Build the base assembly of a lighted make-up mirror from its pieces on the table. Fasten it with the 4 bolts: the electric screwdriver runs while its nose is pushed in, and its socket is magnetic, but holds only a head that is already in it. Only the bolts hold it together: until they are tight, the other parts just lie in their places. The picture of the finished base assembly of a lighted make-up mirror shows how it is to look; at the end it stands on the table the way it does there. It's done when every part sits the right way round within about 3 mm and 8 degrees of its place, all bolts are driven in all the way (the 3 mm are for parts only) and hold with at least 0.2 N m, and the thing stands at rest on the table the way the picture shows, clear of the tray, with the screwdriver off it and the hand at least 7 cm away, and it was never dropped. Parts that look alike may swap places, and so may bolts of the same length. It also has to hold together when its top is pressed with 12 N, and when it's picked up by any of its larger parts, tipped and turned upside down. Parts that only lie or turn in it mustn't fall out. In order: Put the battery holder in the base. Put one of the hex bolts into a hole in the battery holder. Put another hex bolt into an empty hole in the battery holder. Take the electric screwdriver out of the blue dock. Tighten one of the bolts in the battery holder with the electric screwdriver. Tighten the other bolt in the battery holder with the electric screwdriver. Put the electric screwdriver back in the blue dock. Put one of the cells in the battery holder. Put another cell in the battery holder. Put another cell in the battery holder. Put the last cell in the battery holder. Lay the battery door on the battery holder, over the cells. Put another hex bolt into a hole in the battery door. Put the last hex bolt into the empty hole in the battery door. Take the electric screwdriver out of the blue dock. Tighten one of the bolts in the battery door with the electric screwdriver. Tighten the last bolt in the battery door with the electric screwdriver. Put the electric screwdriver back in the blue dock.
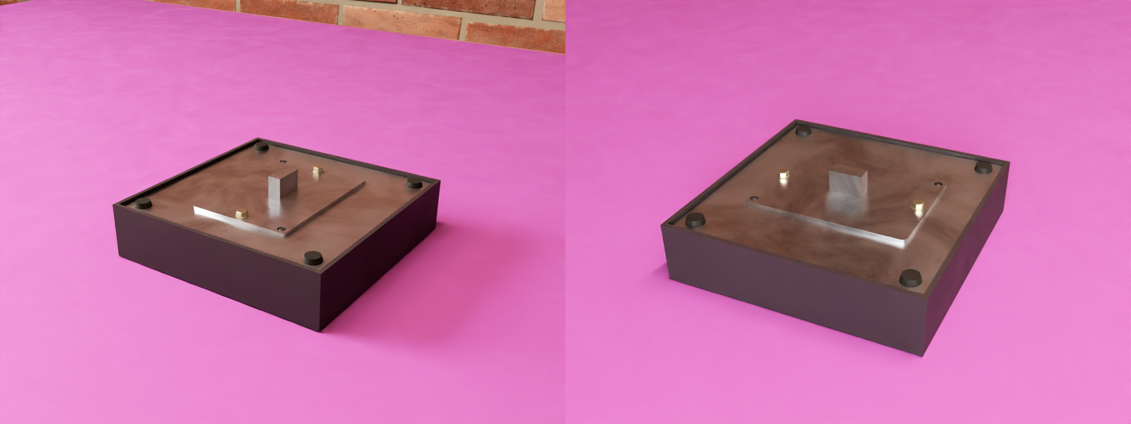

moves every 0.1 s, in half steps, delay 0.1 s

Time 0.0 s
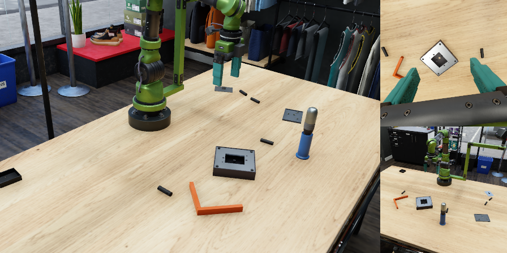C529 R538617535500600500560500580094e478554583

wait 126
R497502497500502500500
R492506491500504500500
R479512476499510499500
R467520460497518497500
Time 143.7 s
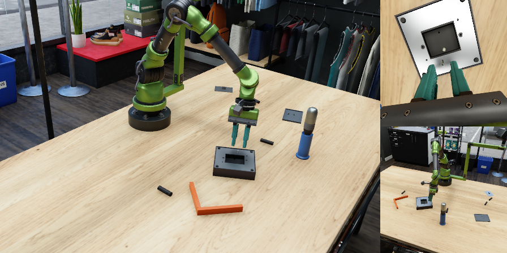C529 R554672526492595470403499523027e502567559

R500498497443500513500
R500500497443500513500
R501500496443500513500
R500500497443500513500e572542533
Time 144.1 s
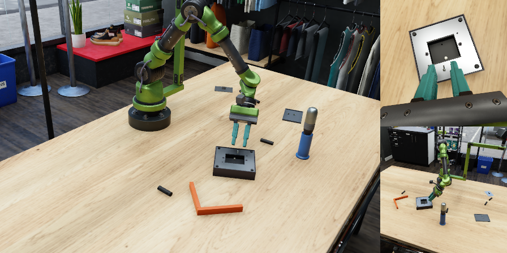C529 R553672525484574434403499523027e515571568

R500502497443500513500
R499502499448500512500
R500502500453500509500
R500500503462498509500
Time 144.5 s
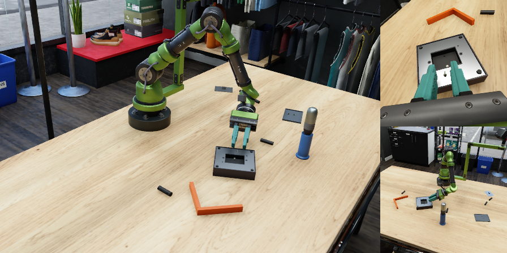C529 R553672525478540411403500523027e530582577

R500502503474500505500
R500500500486500503500
hold
R500502500499500501500
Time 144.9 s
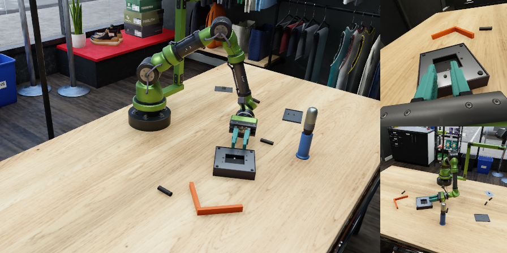C529 R553672525478524405403500523027e535587581

hold
R500500500
hold
hold
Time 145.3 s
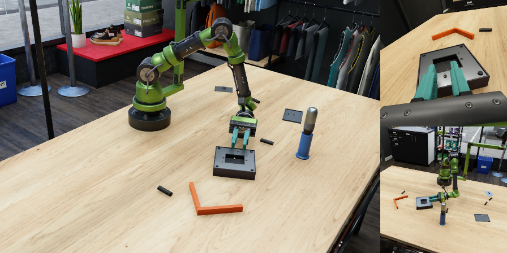C529 R553672525478524405403500523027e535588581

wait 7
R500500500500500500493
hold
hold
R500502500
hold
R500502497
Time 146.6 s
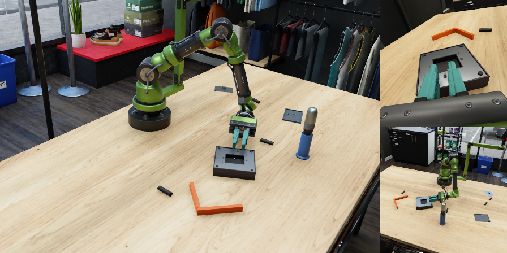C529 R553673525478524405403500523020e535588581

R500504497
R500506497
R500506497
R500504497
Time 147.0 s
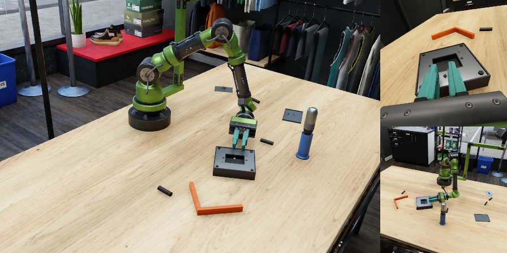C529 R553674525478524405403500523020e536589580

R500504500
R500504500
R500504500
hold
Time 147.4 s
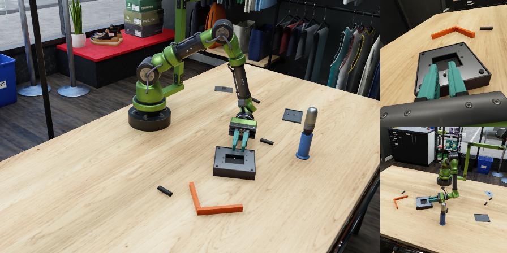C529 R553674524478524405403500523020e536589580

R500502497
R500502497500500500480
hold
hold
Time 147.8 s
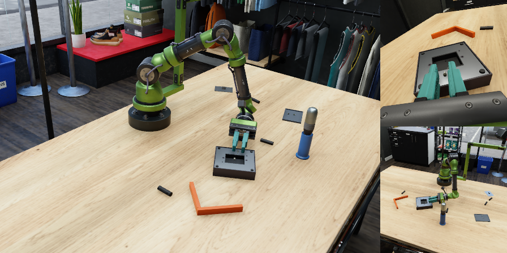C529 R553675524478523405403500523020e536589580

hold
hold
hold
hold
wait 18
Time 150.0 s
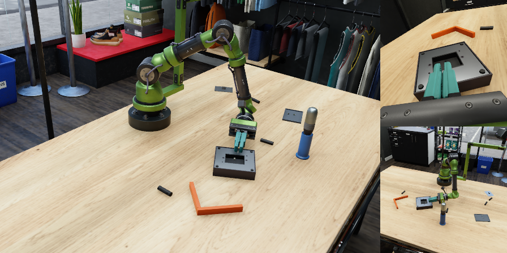C529 R553675524478523405403500523006e536590580

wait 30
R500500500
R500496500
R500490500501502499500
R500482500501506499500
R499472499506514497500
R497458497510526496500
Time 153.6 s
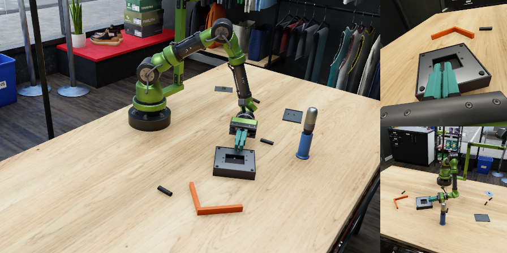C529 R553672524475525406403500526006e534587580

R497450494514536492500
R499444493519546490500
R497444491520552489500
R499452493520554486500e488494470
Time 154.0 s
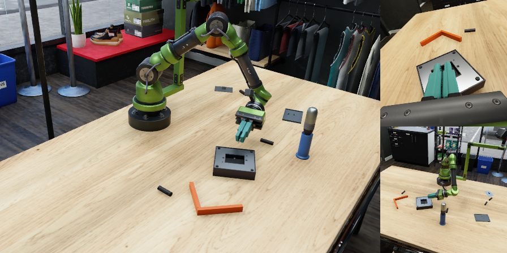C529 R553661523451538421415501553006e529581576

R497460494517554483500
R497468494514554483500
R497476494513554482500
R497482494512554480500
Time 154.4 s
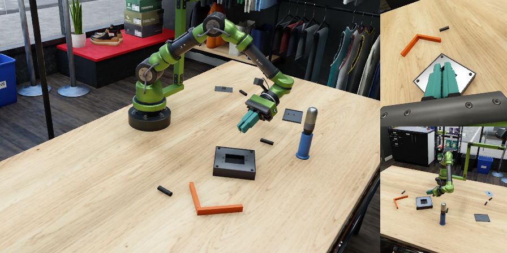C529 R553653522431553451443502582006e529583569

R496486493510554479500
R496490493509554477500
R497490491505554476500
R499492493502554476500
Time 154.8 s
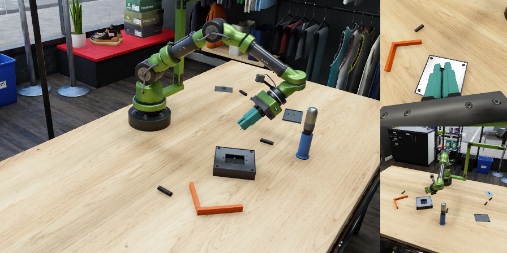C529 R552650520428568485480501598006e528585562

R499496493502554476500
R499498493499552476500
R497500494495552477500
R497504494492554477500
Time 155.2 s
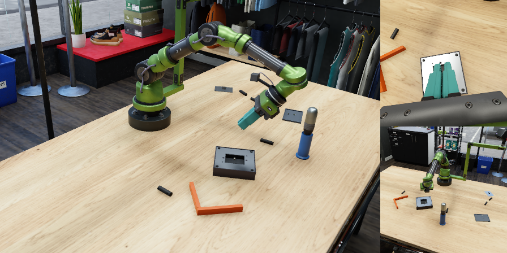C529 R552649519441580511520502598006e523584555

R497506491492554477500
R499506493489554477500
R499508493488554479500
R499512493485554481500e460468500
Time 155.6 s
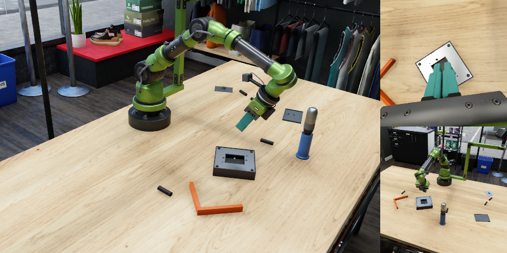C529 R551650517462589525558501582006e515578552

R497516491482554484500
R496520493480554486500
R496524493480554486500
R497532491479554487500
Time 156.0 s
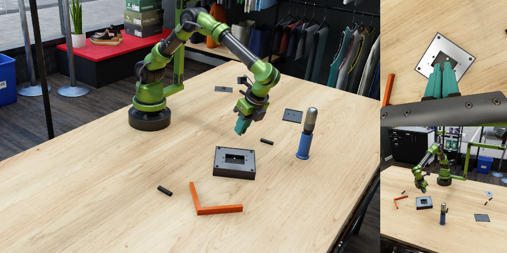C529 R551654516484596524585502552006e508572555

R497542491477554491500
R497552491476554495500
R499556493476552495500
R497556494479546495500
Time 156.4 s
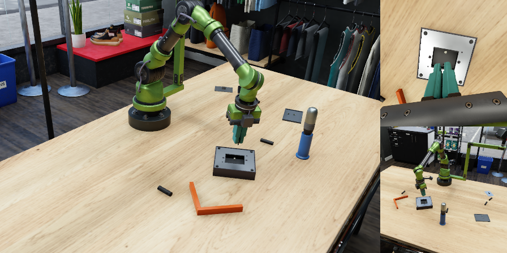C529 R550664514497599511599502514006e507569559

R499550496483538497500
R500544497490524498500
R500536497494514500500
R500526497
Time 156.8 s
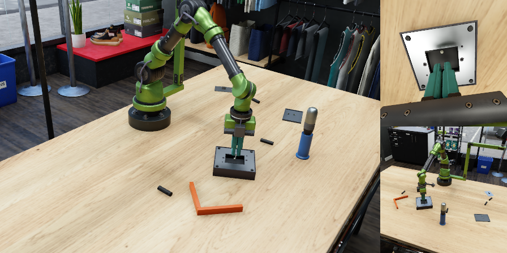C529 R550674513500600501600500490006e510570560

R500516500
R500510500
hold
R501502499
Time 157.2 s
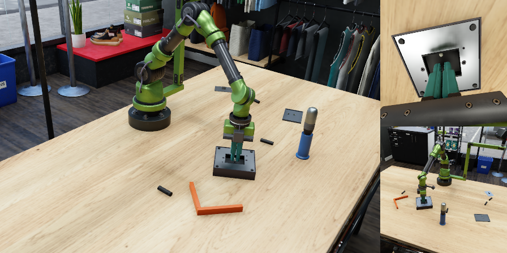C529 R550678513500600500599500489006e511571559

hold
R500500500
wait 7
R500502500
R499504499
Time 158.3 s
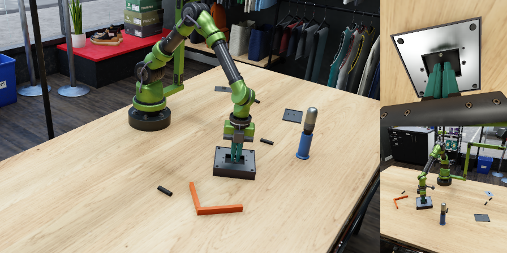C529 R550678513500600500599500489006e512572559

R499506499
R499508499
R497508500
R497506500
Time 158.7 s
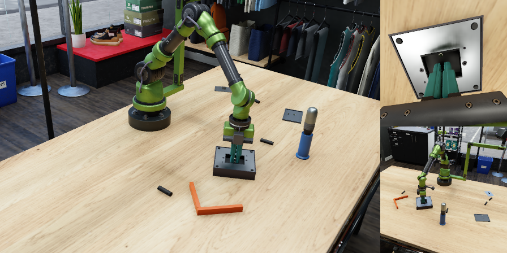C529 R550679512500600500599500489006e512572559

R500504500
R500504500
hold
R500504500
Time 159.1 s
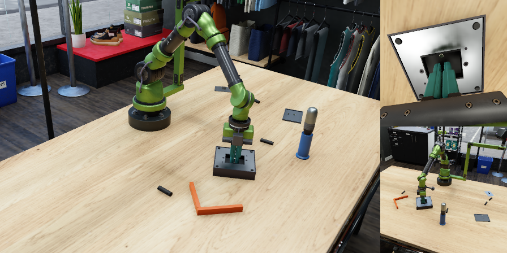C529 R550680512500600500599500489006e512572558

hold
R500506500
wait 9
R501506501
hold
hold
hold
R500498500
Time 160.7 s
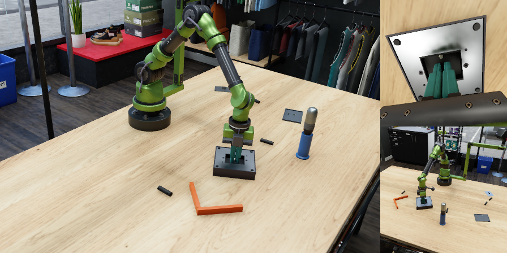C529 R550681512500600500599500489006e512573558

hold
hold
hold
hold
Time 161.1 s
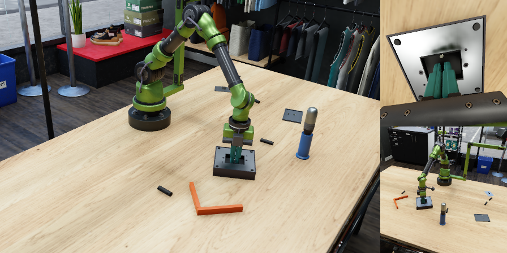C529 R550681512500600500599500489006e512573558

hold
R499502499
hold
R500504500
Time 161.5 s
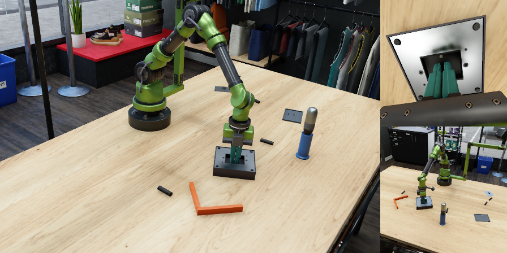C529 R550681512500600500599500489006e512573558

hold
R500504500
hold
R500502500500500500514
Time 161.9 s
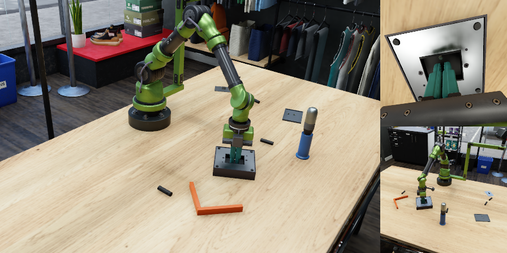C529 R550681512500600500599500489006e513573558

R500502500500500500507
hold
hold
hold
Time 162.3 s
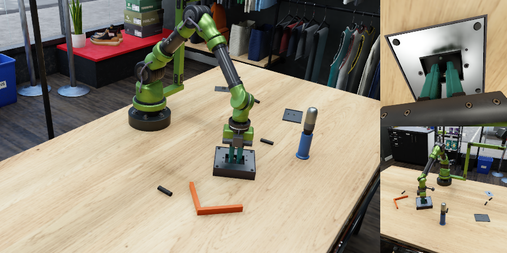C529 R550682512500600500599500489020e513573558

hold
hold
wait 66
R500498500
R500496500
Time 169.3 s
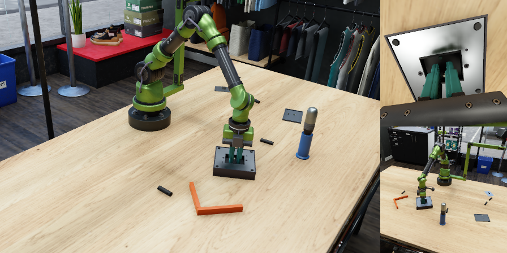C529 R550681512500600500599500489013e513573558

R500490500
R501480501500500500540
R503466503499498499540
R506456503499496499540
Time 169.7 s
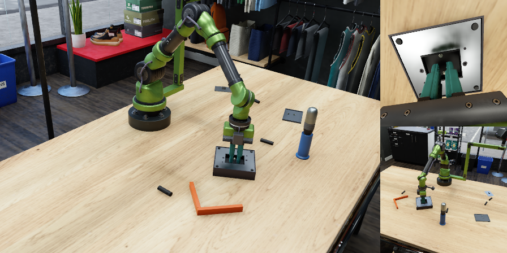C529 R550677513500600500599499489013e511571560

R514452506499488501540
R527452507499478501540
R544456516497464500538
R558460525494454500500
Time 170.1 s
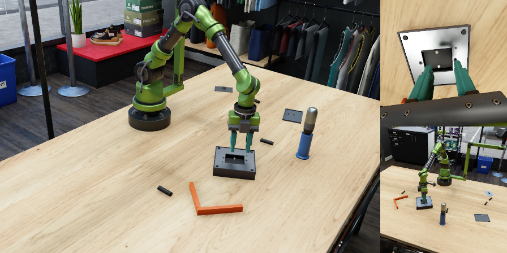C529 R556667515500600498600500506052e509568563

R567464532494448500500
R573466535496444499500
R573468538494444497500
R572468542494444497500
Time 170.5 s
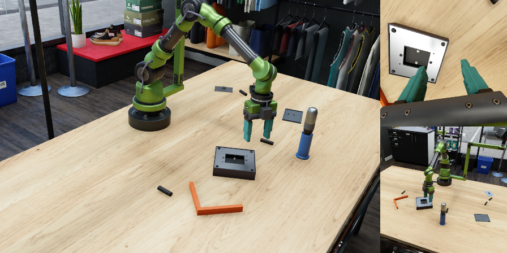C529 R571659522503600494590500544062e511569566

R572468545496444496500
R573468549496442496500
R569468550496444496500
R566468553497446494500
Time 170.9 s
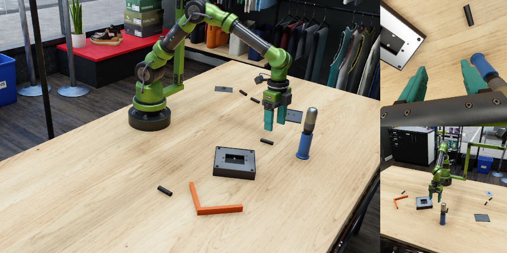C529 R586652533508599493563500578062e515570568

R557472547497452494500
R548480540499460496500
R534488529497472497500
R520492517499484499500
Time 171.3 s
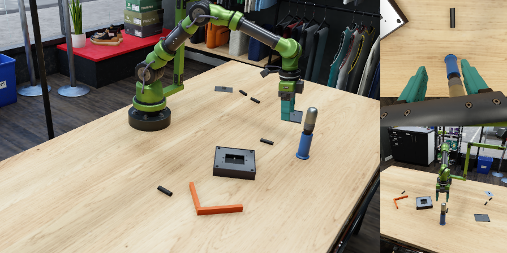C529 R596648541513599495537500593062e518572569

hold
R501500501
hold
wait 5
R500500500500500500492
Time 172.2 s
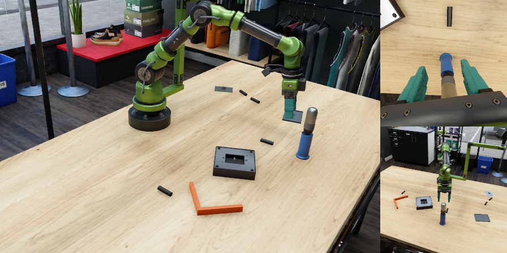C529 R597647542513599495535500594062e518572569

R504502499
R507506496
R516514493
R524520490
R531526489
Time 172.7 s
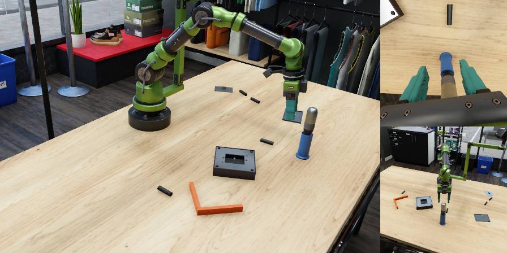C529 R600649541513599495535500594054e521575568

R534526489
R536524488
R536520485
R536518485
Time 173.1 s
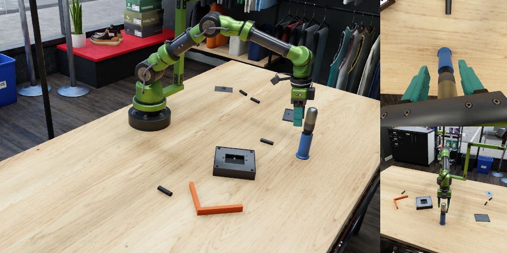C529 R607655538513599495535500594054e528584565

R533514488
R524512490
R517510492
R511508494
